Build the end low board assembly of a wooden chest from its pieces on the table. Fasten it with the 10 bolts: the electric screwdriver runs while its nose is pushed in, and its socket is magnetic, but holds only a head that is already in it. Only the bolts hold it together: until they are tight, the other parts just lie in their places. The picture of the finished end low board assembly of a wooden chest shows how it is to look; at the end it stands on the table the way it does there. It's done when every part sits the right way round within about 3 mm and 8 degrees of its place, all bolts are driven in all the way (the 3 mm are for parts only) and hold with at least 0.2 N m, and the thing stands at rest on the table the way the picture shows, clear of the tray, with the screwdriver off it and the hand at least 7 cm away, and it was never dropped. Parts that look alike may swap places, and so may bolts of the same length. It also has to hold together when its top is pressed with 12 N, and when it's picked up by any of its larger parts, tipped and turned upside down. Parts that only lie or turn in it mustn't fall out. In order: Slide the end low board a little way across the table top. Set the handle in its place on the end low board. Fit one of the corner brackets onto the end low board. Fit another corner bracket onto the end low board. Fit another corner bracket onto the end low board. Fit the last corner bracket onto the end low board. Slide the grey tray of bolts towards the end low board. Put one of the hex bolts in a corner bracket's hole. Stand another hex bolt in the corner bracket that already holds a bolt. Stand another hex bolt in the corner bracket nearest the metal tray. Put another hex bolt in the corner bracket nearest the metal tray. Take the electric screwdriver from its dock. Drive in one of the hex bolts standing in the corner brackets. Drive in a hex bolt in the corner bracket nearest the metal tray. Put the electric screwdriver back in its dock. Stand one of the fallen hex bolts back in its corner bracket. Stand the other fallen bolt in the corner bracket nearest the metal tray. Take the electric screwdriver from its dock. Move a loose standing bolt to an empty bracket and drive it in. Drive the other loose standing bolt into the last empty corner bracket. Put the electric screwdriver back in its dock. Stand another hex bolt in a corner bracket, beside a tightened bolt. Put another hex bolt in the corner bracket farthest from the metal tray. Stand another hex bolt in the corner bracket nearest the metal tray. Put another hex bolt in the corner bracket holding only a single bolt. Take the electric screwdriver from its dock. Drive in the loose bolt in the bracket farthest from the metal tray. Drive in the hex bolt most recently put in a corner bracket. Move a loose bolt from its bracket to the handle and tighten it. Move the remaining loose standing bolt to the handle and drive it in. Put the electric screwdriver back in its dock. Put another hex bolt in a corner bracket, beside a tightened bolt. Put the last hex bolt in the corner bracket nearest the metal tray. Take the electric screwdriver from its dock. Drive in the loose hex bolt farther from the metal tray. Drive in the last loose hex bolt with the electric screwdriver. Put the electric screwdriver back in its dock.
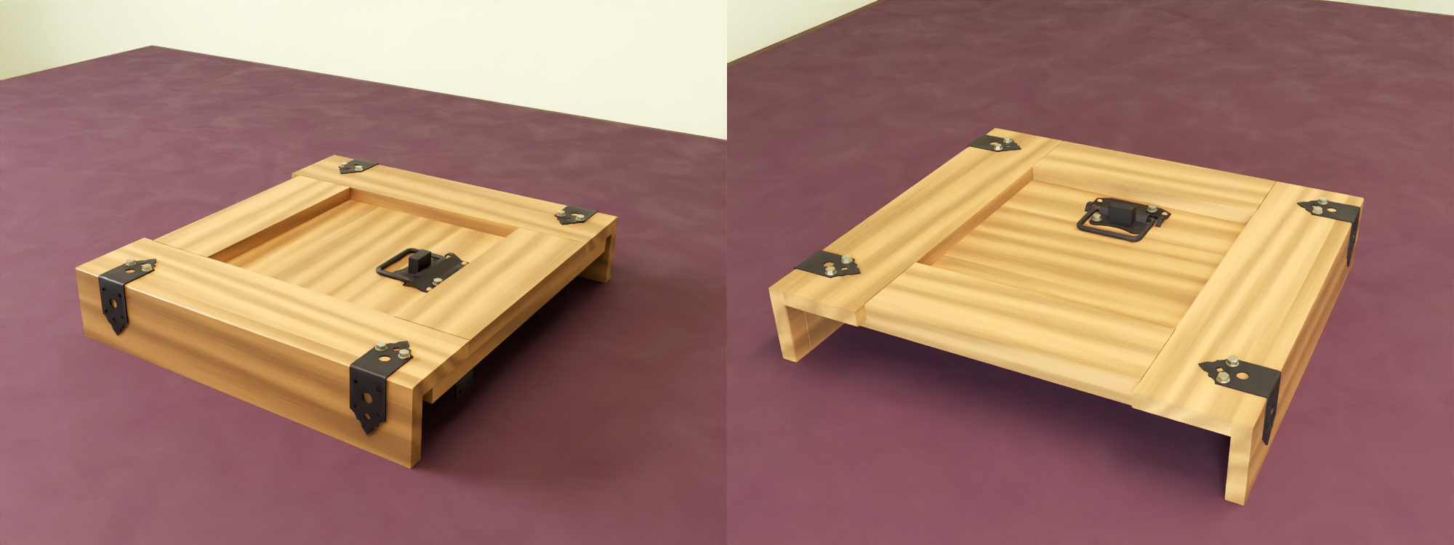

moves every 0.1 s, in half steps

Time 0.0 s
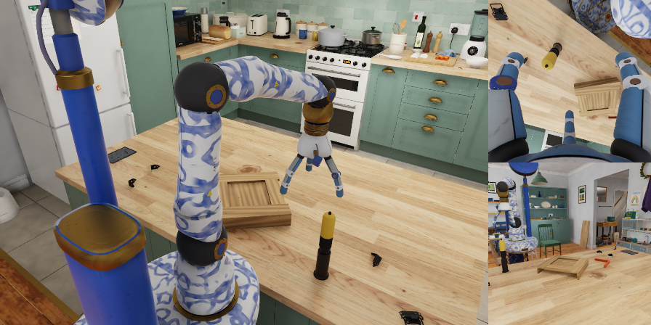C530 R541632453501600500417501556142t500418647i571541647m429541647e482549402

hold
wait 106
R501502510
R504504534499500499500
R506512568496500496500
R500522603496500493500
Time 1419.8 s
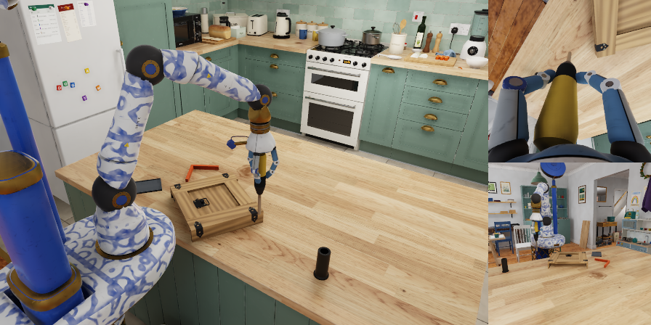C530 R517651494505600494535504594029t500468646i517508646m485506646e442555464

R580498437499522499500
R580498436499522499500
R580496437499522499500
R580496434500522497500
R579496432500522497500
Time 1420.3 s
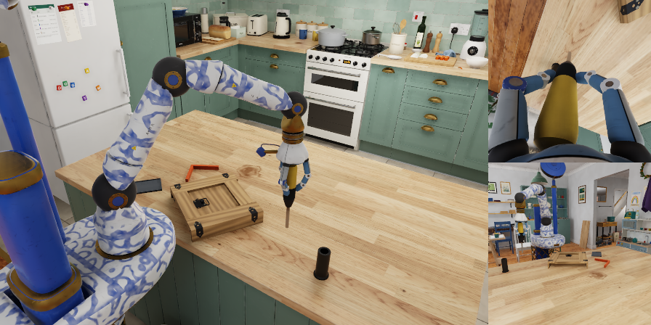C530 R540651476503600493554504584029t500468646i517508646m485506646e457562465

R580496434500522497500
R580498436499522499500
R574498439499522499500
R570496440499520499500
R561498446500516497500
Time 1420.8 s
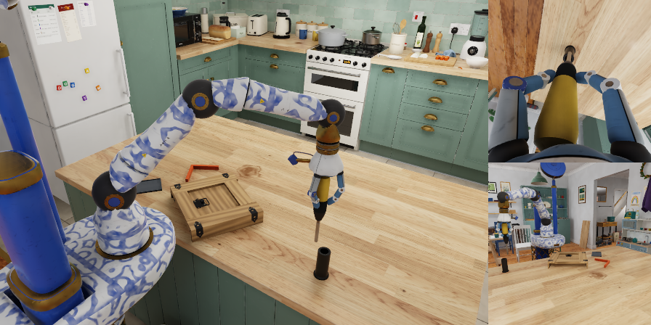C530 R561651459502600492569504572029t500468646i517508646m485506646e474575461

R548500458500512497500
R526498476499508499500i473475477
R509496492
hold
hold
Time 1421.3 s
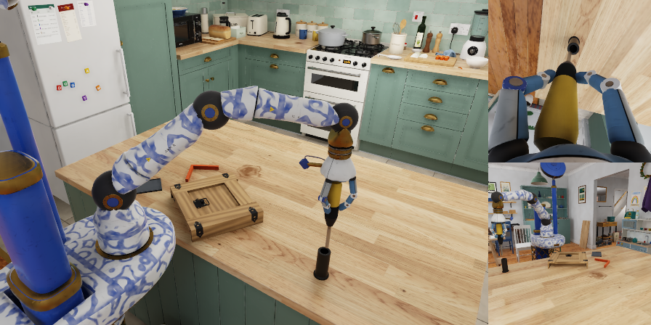C530 R566651454502600492572504569029t500468646i518507646m485506646e481581458

hold
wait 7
R500504503501500501500
R500514506503500500500
R500522508503500500500
R497524508503500500500
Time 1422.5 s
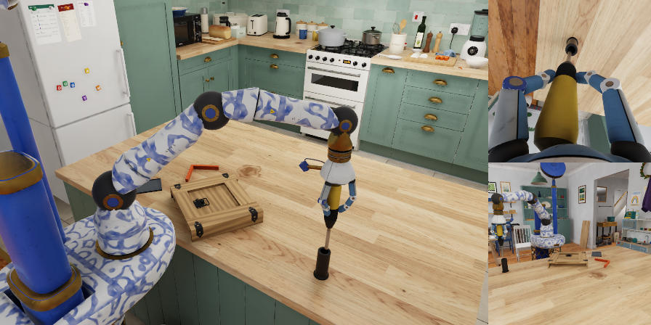C530 R566654455502600493572503569029t500468646i518507646m485506646e481581458

R497526506503500500500
R500524503
R499522501
R499520501m526479477
R497522500
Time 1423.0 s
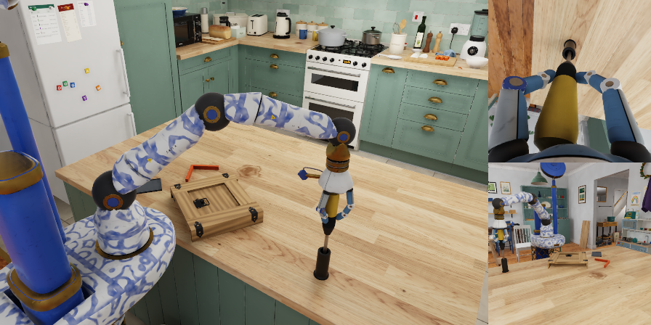C530 R566662456502600495572502569029t500468646i518507646m485506646e481582459

R500524500i473476477
R501532501
R500542500
R500544500
R501542499
